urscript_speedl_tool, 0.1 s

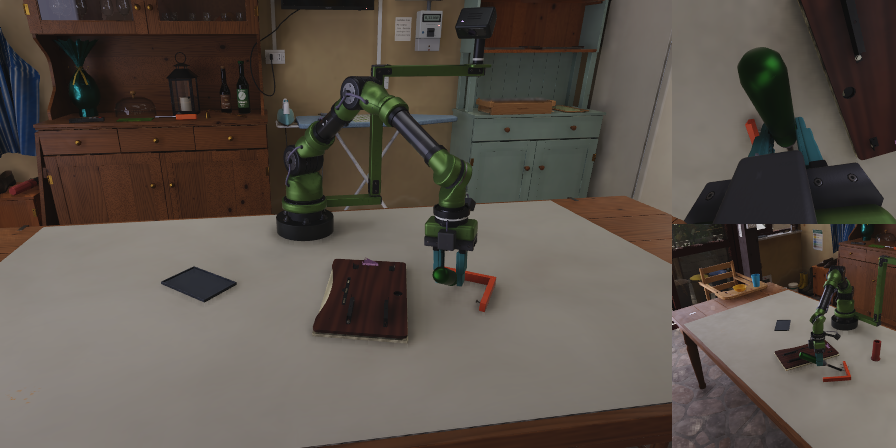R 233 439 829, 6 100 -2, -90 6 43, 33. Camera 507, 0 36 93, 100 0 0

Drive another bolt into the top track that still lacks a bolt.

speedl(in_tool([0.000, 0.000, 0.000, 0.00, 0.00, 0.00]), a=5)
rq_move(255)
